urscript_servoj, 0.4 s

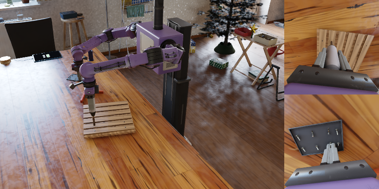R joints 55 60 114 94 42 101 130, 513 -334 19, 0 0 -100, -77 64 0, 2. L joints 116 39 53 78 88 90 -16, 594 272 164, 0 0 -100, -32 -95 0, 37. Torso joints 700. Base. Camera 883 1519 987, -37 -77 -52, -90 43 0
servoj([0.9683, 1.0436, 1.9812, 1.6401, 0.7251, 1.7700, 2.2632]) # right
rq_move(250) # right
servoj([2.0193, 0.6731, 0.9187, 1.3559, 1.5302, 1.5654, -0.2751]) # left
rq_move(156) # left
set_torso([0.700])
set_base([0.000, 0.000, 0.0000])

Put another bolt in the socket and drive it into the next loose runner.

servoj([0.9855, 1.0460, 1.9793, 1.6443, 0.7268, 1.7893, 2.2554]) # right
rq_move(255) # right
servoj([2.0109, 0.6757, 0.9209, 1.3549, 1.5330, 1.5558, -0.2751]) # left
rq_move(181) # left
set_base([0.000, 0.000, -0.0004])
